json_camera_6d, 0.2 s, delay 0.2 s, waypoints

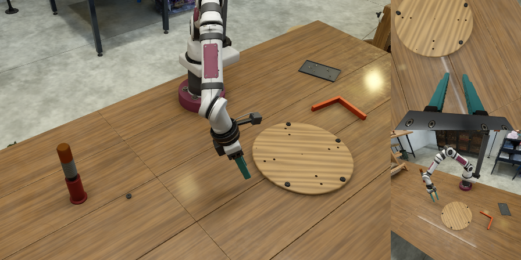R 133 106 1047, 38 65 66, 17 65 -74, 32. Camera 867, 1 -75 -67
{"arm": {"position": [0.133, 0.106, 1.047], "rotation": [0.909, -0.394, -0.138, 0.171, 0.653, -0.738], "gripper": 0.032}}

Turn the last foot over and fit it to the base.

{"arm": {"position": [0.089, 0.109, 1.045], "rotation": [0.880, -0.382, -0.284, 0.049, 0.667, -0.744], "gripper": 0.032}}
